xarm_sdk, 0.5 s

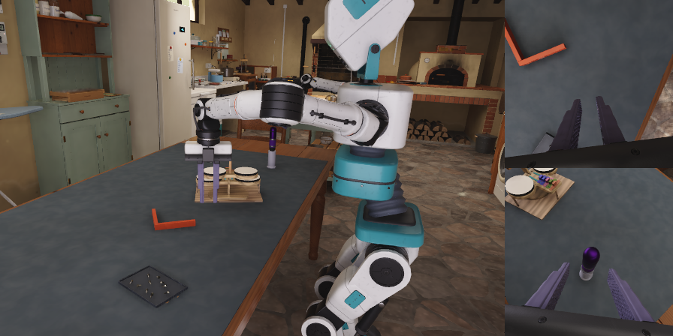R 477 -552 980, 38 40 -83, 72 -69 0, 69. L 459 329 908, 0 0 -100, -91 -42 0, 27. Base. Camera 24 1240 1311, 30 -91 -29, -94 -33 4
right.set_servo_cartesian([477.3, -551.8, 980.2, -179.8, -33.4, 46.1])
right.set_gripper_position(456)
left.set_servo_cartesian([459.3, 329.5, 907.7, 179.9, -0.1, -65.0])
left.set_gripper_position(177)
base.move(0.0, 0.0, 0.0)

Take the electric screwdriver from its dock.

right.set_servo_cartesian([475.1, -562.4, 973.5, -179.6, -35.0, 44.3])
right.set_gripper_position(482)
left.set_servo_cartesian([459.6, 329.7, 907.4, 179.9, -0.1, -65.1])
base.move(-0.1, 0.0, 0.0)
